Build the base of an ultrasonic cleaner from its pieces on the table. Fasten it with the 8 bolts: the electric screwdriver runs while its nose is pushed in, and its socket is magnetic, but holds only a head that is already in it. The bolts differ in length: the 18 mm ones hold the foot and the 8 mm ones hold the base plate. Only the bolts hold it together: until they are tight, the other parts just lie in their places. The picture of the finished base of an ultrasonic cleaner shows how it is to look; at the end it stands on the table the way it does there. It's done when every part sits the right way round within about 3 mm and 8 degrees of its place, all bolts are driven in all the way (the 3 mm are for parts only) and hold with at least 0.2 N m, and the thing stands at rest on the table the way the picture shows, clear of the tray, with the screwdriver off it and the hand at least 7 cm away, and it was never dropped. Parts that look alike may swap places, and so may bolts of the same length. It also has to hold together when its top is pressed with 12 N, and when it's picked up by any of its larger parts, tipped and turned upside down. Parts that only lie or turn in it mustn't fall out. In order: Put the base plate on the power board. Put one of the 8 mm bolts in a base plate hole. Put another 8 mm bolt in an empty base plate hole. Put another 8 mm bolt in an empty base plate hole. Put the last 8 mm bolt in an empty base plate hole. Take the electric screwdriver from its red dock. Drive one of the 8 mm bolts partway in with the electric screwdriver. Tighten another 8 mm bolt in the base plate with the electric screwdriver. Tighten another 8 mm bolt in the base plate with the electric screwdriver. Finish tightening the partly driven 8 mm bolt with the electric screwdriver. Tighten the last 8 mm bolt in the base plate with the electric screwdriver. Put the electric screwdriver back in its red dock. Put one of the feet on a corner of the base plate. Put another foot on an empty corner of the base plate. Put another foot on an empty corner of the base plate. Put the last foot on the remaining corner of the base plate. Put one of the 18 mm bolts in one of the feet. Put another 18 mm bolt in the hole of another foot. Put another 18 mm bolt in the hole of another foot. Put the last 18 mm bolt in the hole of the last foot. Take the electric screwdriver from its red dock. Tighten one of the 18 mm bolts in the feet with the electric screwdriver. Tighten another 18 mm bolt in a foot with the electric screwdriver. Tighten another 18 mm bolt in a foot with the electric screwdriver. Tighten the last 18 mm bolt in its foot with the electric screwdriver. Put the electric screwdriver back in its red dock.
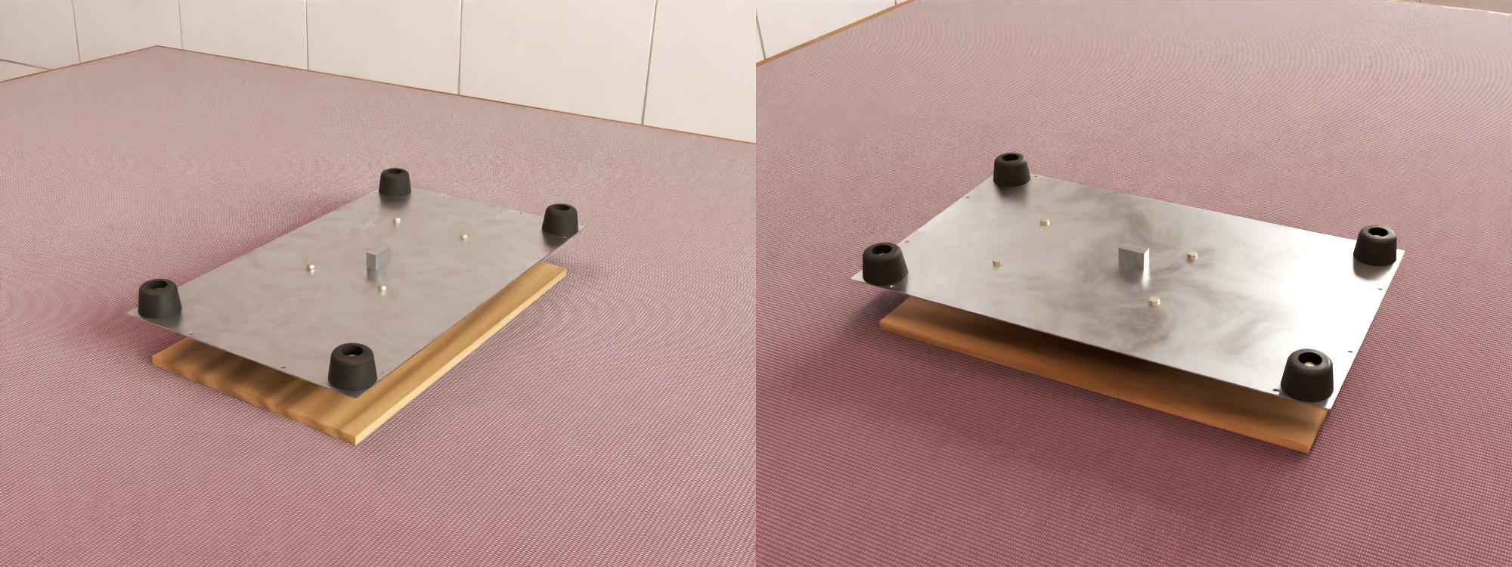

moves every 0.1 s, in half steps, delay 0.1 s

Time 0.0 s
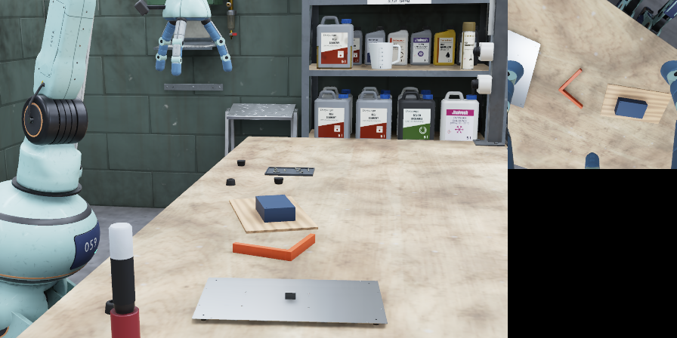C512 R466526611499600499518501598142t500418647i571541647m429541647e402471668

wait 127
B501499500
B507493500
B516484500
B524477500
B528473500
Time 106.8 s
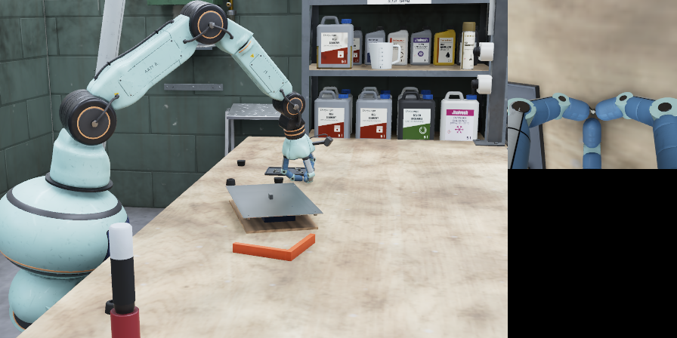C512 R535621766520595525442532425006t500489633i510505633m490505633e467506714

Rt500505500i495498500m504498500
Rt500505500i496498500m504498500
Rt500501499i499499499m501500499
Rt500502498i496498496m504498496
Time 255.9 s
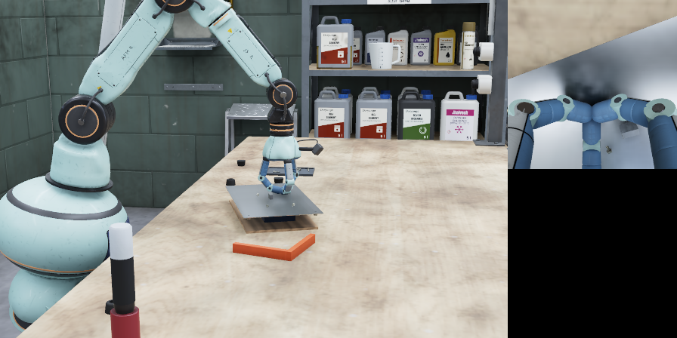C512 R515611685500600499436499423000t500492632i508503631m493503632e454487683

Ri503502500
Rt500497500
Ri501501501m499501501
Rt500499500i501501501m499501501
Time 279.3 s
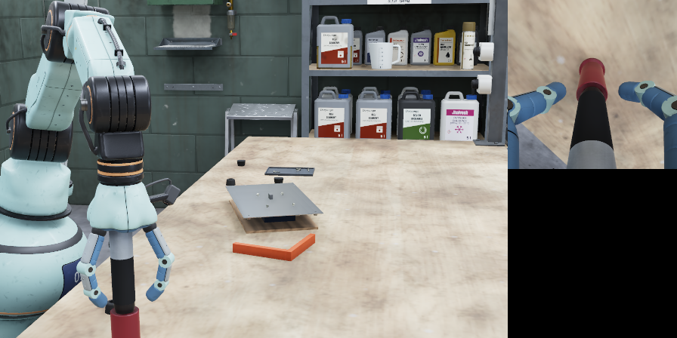C512 R455591479498600498534499406058t500464647i532518647m468519647e425508558

Rt500506500i496498500m504498500
Rt500506500i496498500m504498500
Rt500506500i496498500m504498500
Rt500506500i496498500m504498500
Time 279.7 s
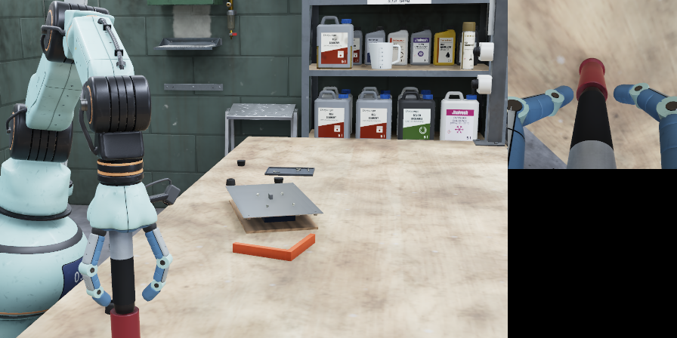C512 R455591479498600498534499406045t500472647i528516647m473516646e425508558

Rt500506500i496498500m504498500
Rt500506500i496498500m504498500
Rt500506500i496498500m504498500
Rt500501499i496497500m504498500
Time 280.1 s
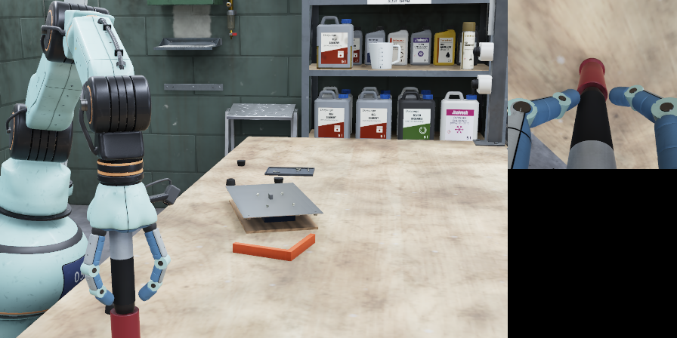C512 R455591479498600498534499406034t500478647i523514647m477513646e425508558

Rt500500499i496497500m504497500
Ri496497500m504497500
Ri496498500m504497500
Ri496498500m500500499
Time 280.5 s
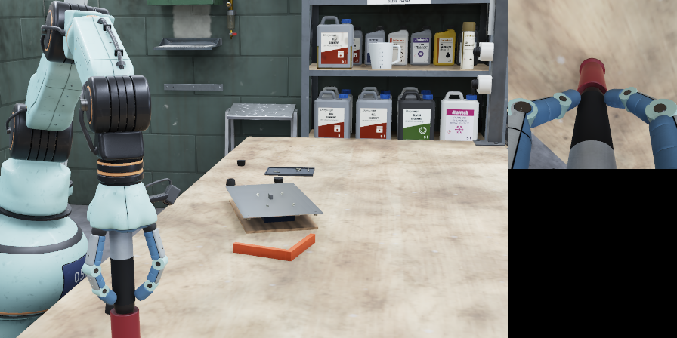C512 R455591479498600498534499406029t500477647i519511647m480511647e425509558

Rt500511496i488493494m513493494
Rt500522490i475486484m526485484
Rt500531482i465480472m536479472
Rt500529482
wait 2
Rt500528483
hold
R500496500
R500490500
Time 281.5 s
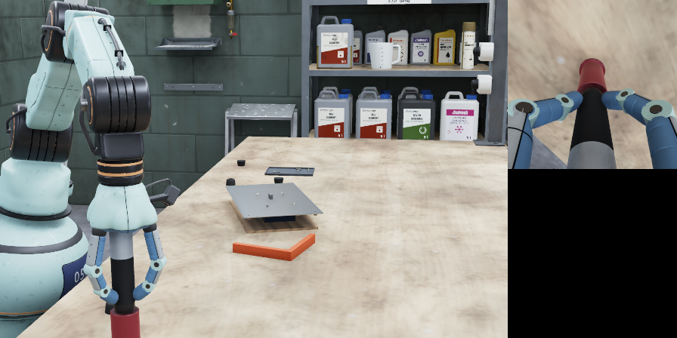C512 R455591479498600498534499406024t500480646i517510646m482511646e425508558

R500478500
R500464500
R502450500
R502444500
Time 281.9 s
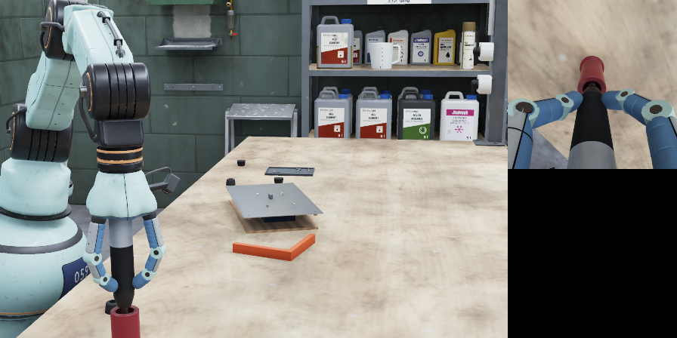C512 R455584479498600498534499406024t500480646i517510646m482511646e424507559

R500438498502500500500
R498434498
R498436500
R498446500m534478473
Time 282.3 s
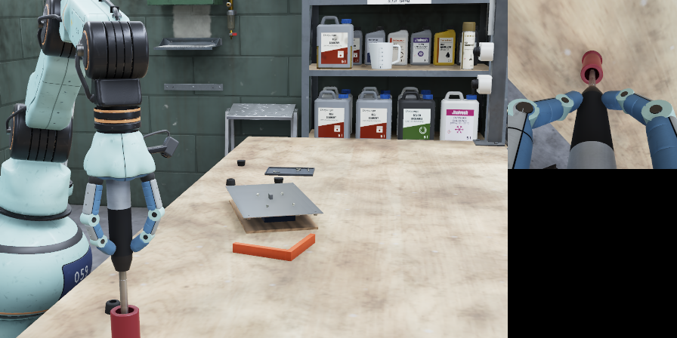C512 R454571479499600499534500406024t500480646i517510646m482511646e423506559

R500460500
R500476500
R500488500502500500500
R498494500
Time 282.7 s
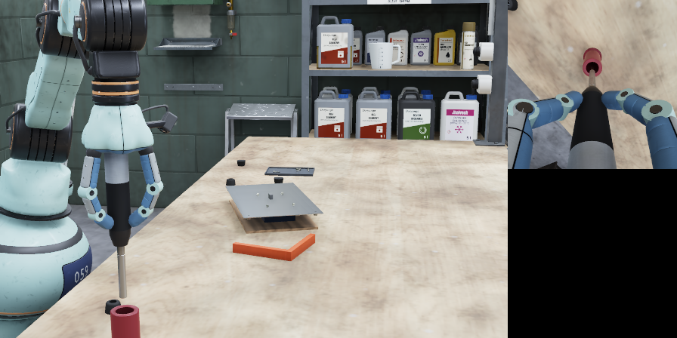C512 R454565479499600500534500406024t500480646i517510646m482511646e422506559

hold
R500498500
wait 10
Ri466481472
hold
hold
hold
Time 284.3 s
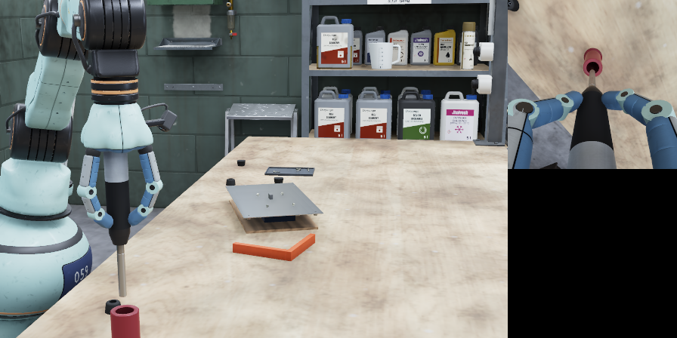C512 R454565479499600500534500406024t500480646i516510646m482511646e422506559

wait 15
R500498502
R503498512
R507498524
R514498545
R519498565
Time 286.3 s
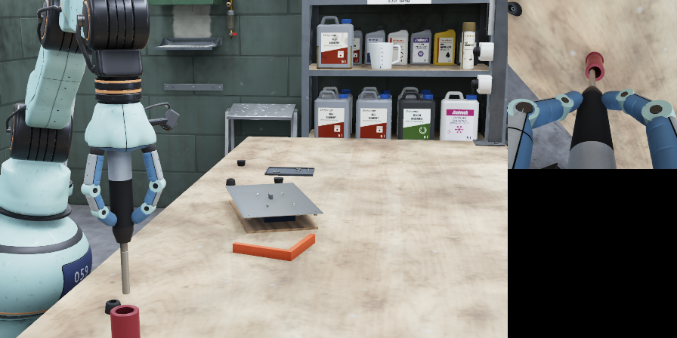C512 R456565484499600500534500406024t500480646i516510646m482511646e423501564

R524500581
R526502591500498500500
R524502593
R524502595
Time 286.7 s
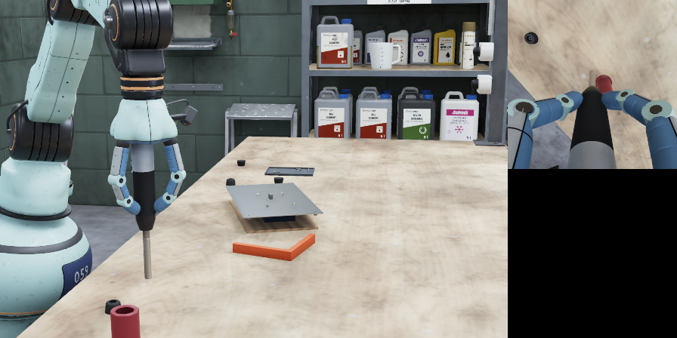C512 R461566503499600499535500406024t500480646i516510646m482511646e423489579

R524502595500498500500
R524502595m534477472
R526502597
R526500597
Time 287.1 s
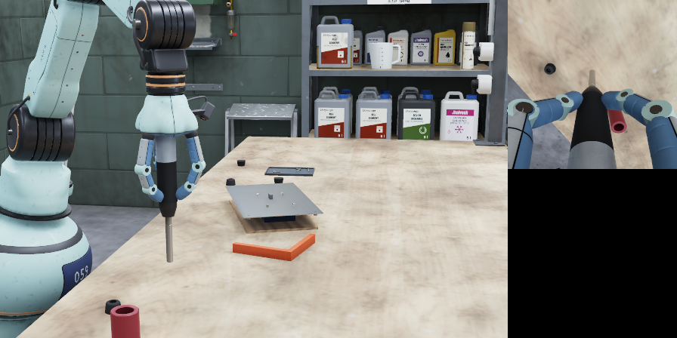C512 R467567524499600498536499407024t500480646i516510646m482510646e422481594

R526500595502498500500
R526500597
R526502595
R528502597
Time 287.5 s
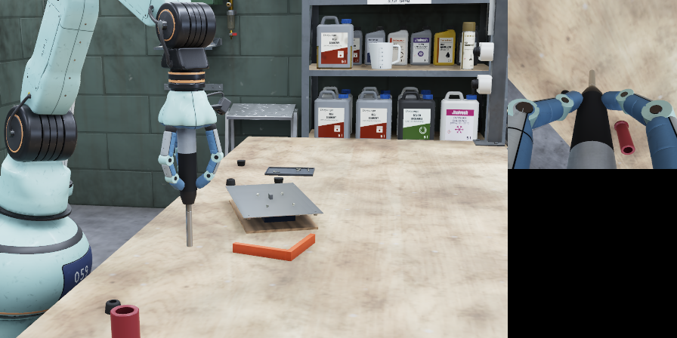C512 R474568548499600498537499407024t500480646i516510646m482510646e418476606

R528502595500498500500
R528502595
R526500597502498500500
R524498597
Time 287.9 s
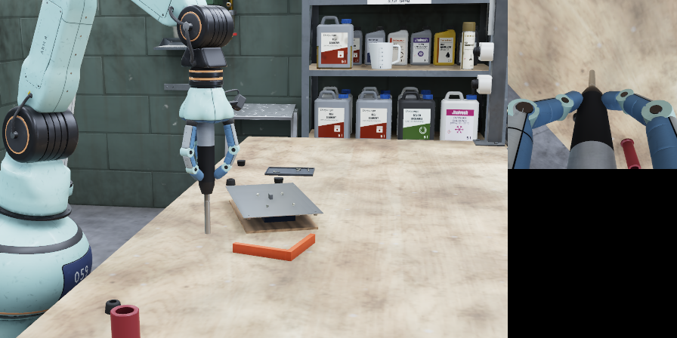C512 R479569566499600498538498407024t500480646i516510646m482510646e415473614

R522498597
R522500595502498500500
R524502591
R528504589
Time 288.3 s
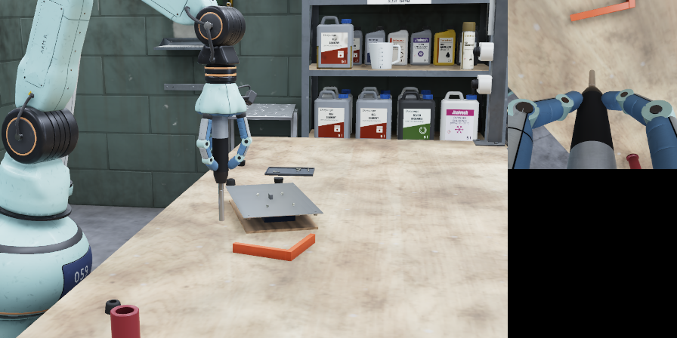C512 R484569587499600498539498408024t500480646i516510646m482510646e412472619

R530502593
R528502595502498500500
R526502595
R526502593
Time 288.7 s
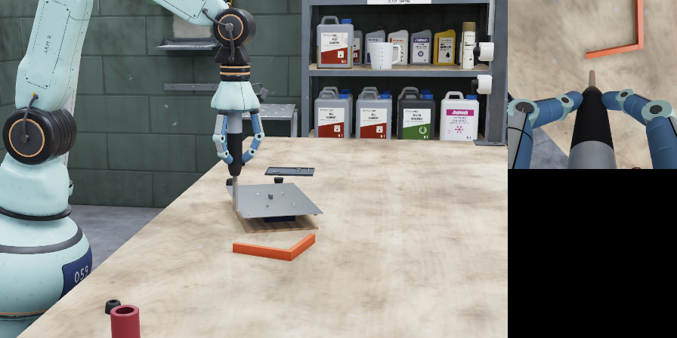C512 R490570607499600498540498408024t500480646i516510646m482510646e413472621

R528502595
R528502593502498500500
R528502595t499527483
R528502597t499527483
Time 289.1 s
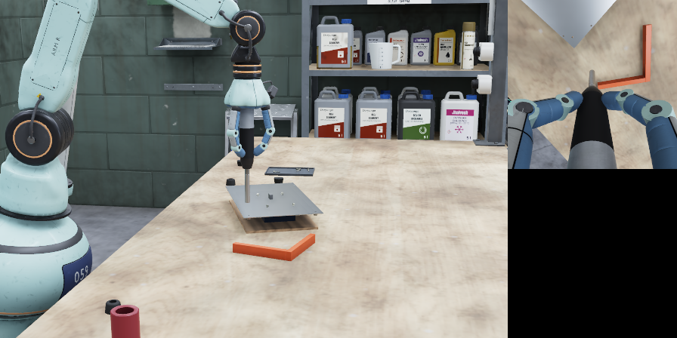C512 R497571628499600498540498409024t500480646i516510646m482510646e418473623

R528504595500498500500t499527484
R528504595t499527484
R526508581t499527484
R521510565t499527484
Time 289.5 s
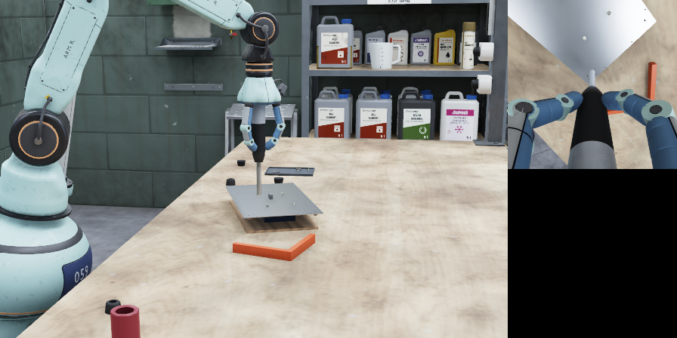C512 R503572648499600497541498409024t500480646i516510646m482510646e426477628

R514510539t499527484
R507510522t499527484
R502504510t499527484
Rt499527484m534478472
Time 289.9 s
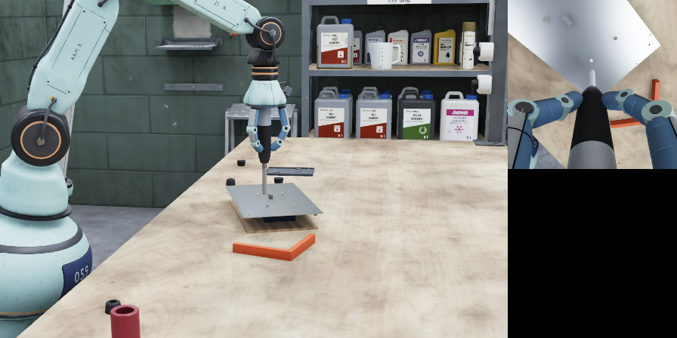C512 R505574654499600497541498409024t500480646i516510646m482510646e429478630

R500498500502500500500t499527484
Rt499527484
Rt499527484
Rt499527484
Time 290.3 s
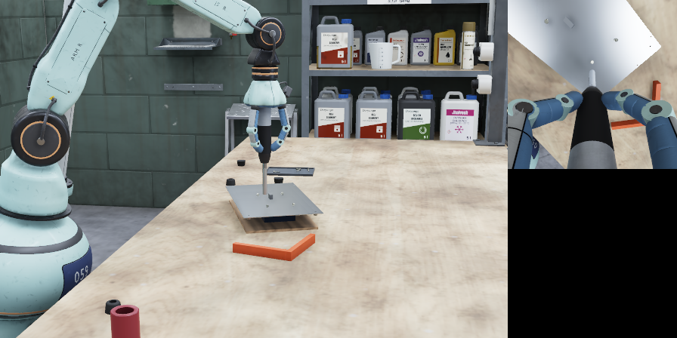C512 R505574654499600498541499409024t500480646i516510646m482510646e429478630

Rt499527484m535478472
Rt499527484
Rt499527484i467481473
Rt499527484
Rt499527484
Rt499527484
Rt499527484
Rt499527484
Rt499527484
Rt499527484
Rt499527484
Rt499527484
Rt499527484
Rt499527484
Rt499527484
Rt499527484
Rt499527484
Rt499527484
Rt499527484
Rt499527484
Rt499527484
Rt499527484
Rt499527484
Rt499527484
Rt499527484
Rt499527484m535478471
R500500500t499527484
R504504504496500504500t499527484
R510506510492500508500t499527484
R519512517489500513500t499527484
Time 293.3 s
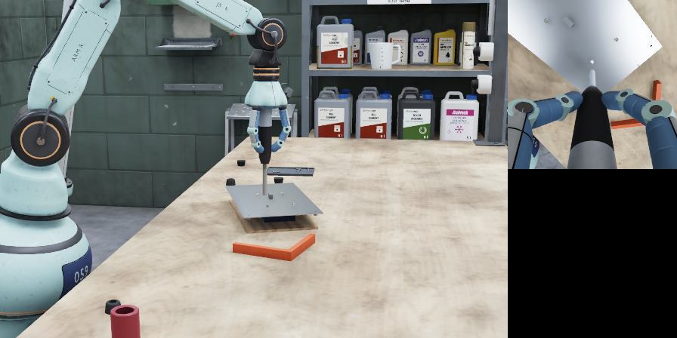C512 R506575655496600495541497409024t500480646i516510646m482511646e432480632

R521514521487500515500t499527484
R523516523487500517500t499527484
R523514523487500517500t499527484
R523516521487500517500t499527484
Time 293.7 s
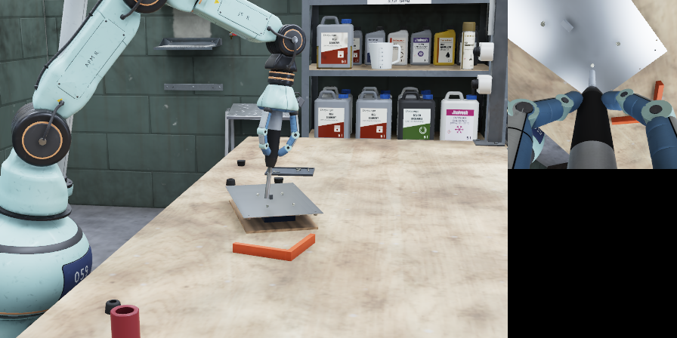C512 R510578660484598485542493409024t500480646i516510646m482511646e444489638

R521516521487500515500t499527484
R513512513492500510500t499527484
R506510506496500504500t499527484i468481473
R500508500t499527484
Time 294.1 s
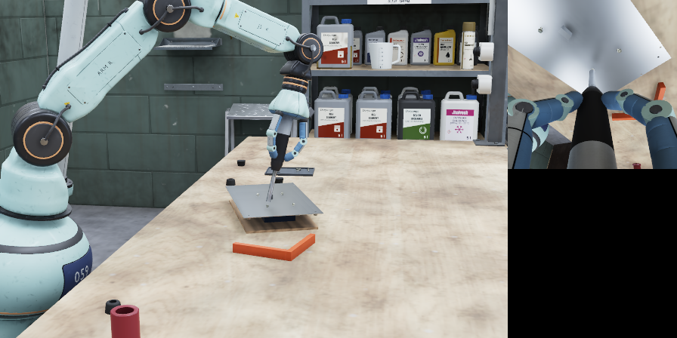C512 R513582662476595479542491410024t500480646i516509646m482511646e451497643

R498506498t499527484
R498504498t499527484
R500504498t499527484
Rt499527484
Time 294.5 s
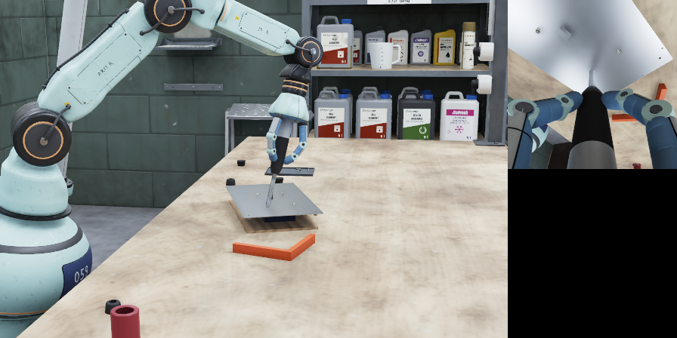C512 R513583662476595479542490410023t500480646i516509646m482511646e451497643

R500502500t499527484
R498500498t499527484
R496500496502500498500t499527484
R492498492506500492500t499527484
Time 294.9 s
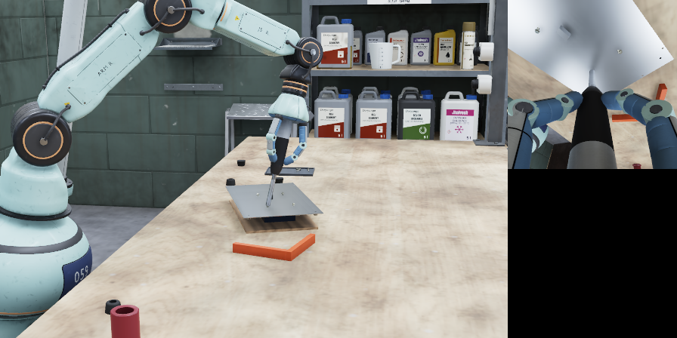C512 R513583662477595479542491410023t500480646i516509646m482511646e451496643

R487496489509500488500t499527484
R485496487511500487500t499527484
R485496489511500487500t499527484i468482474
R485496489511500485500t499527484
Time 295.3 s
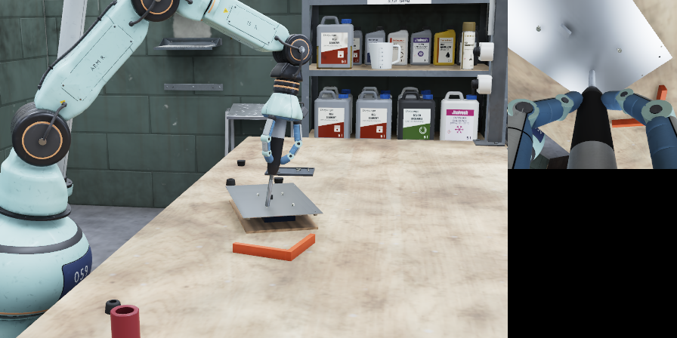C512 R509582659487598487542494409023t500481646i516510646m482511646e444489638

R483498489511500485500t499527484m535478472
R483498489513500485500t499527484
R483500489511500487500t498527484
R486500491510500490500t498527484m534478473
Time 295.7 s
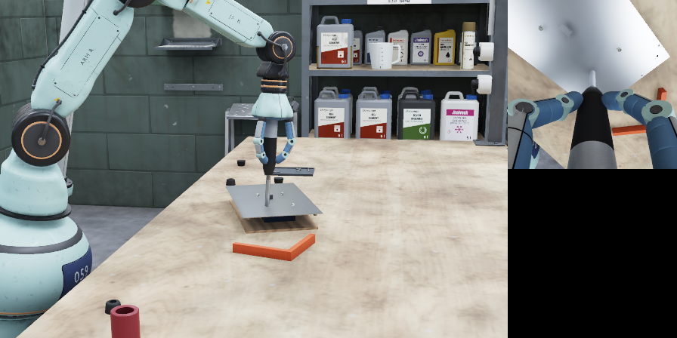C512 R507582657496600495541497409023t500481646i516510646m482511646e435482633

R490502494508500492500t498527484m535477471
Rt498527484
Rt498527484m534478472
Rt498527484m534478473
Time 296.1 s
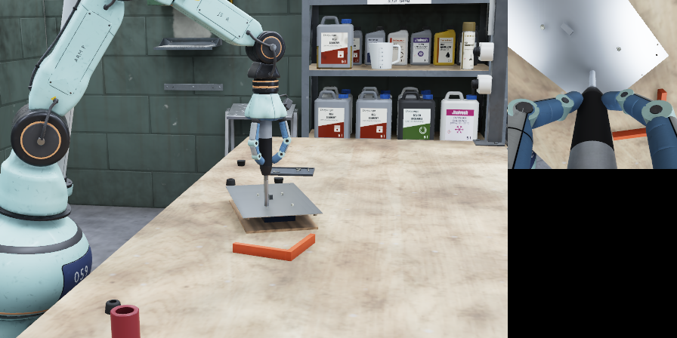C512 R505582656500600498541498409023t500481646i516510646m482511646e432480632

Rt498527484
Rt498527484
Rt498527484m534478472
Rt498527484
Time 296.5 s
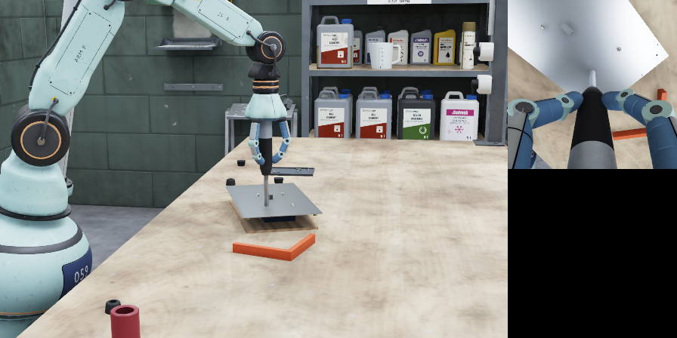C512 R505582656500600498541498409023t500481646i516510646m482511646e432480632

Rt498527484
Rt498527484
Rt498527484
Rt498527484
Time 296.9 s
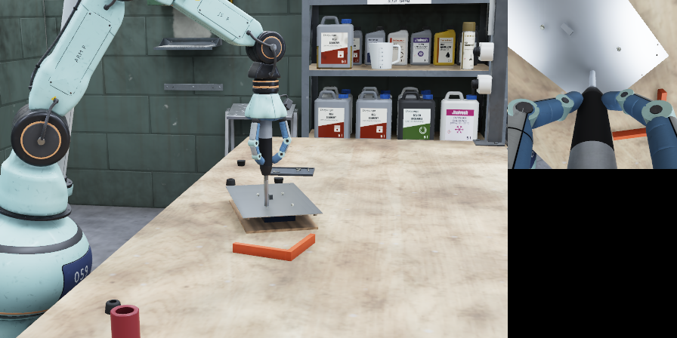C512 R505582656500600498541498409023t500481646i516510646m482511646e432480632

Rt498527484
Rt498527484
R500506502t498527484
R502508500t498527484
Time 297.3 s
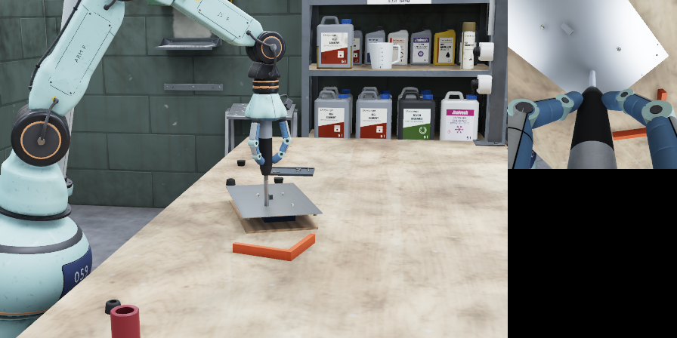C512 R505582656500600498541498409023t500481646i516510646m482511646e432480632

R502510500t498527485m534478473
R502512502t498527485
Rt498527485i469481475
R500508502t498527485
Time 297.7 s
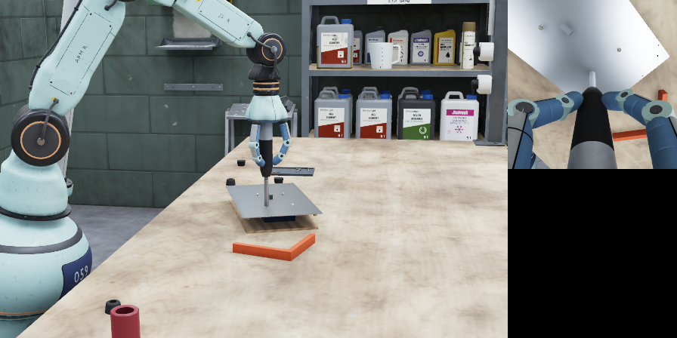C512 R505583656500600497541498409023t500481646i516510646m482511646e433481632

Rt498526485
Rt498526485
Rt498526485
Rt498527485
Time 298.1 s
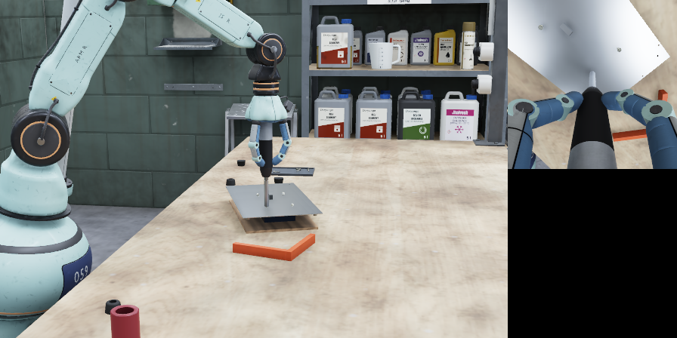C512 R505583656500600497541498409023t500481646i516510646m482511646e433481632

Rt498527485
Rt498527485
Rt498526485
Rt498526485
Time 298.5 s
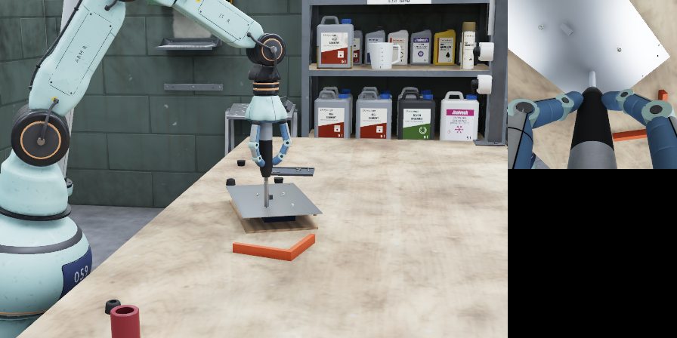C512 R505583656500600497541498409023t500481646i516510646m482511646e433481632

R502502500t498526485
R502496500t498527484
R500496500t498527484m535478472
Rt498527484
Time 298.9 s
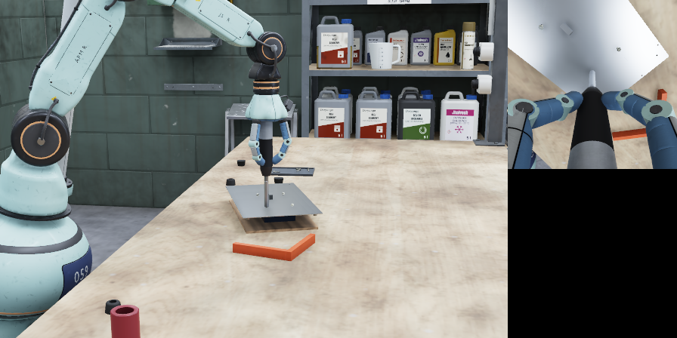C512 R505582656500600498541498409023t500481646i516510646m482511646e432480632

Rt498527484
Rt498527484
Rt498527484i469482475
Rt498527484
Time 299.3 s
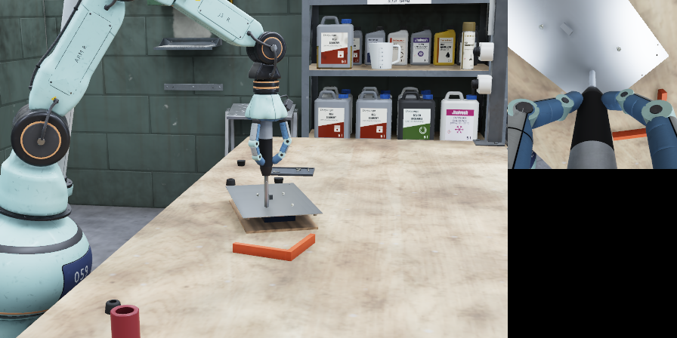C512 R505582656500600498541498409023t500481646i516510646m482511646e432480632

Rt498527485
Rt498527485
Rt498527485
Rt498527485
